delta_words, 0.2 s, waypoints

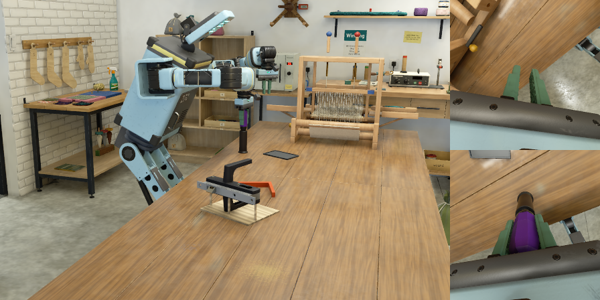R 97 482 2489, 1 100 0, -50 1 -87, 33. L 228 369 2770, 0 100 1, -97 0 -26, 17. Base. Camera 637, 0 24 97, 100 -1 0

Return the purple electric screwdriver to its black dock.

R right 0 tipnear 1 close 33 L near 1 tipright 1 B500500500
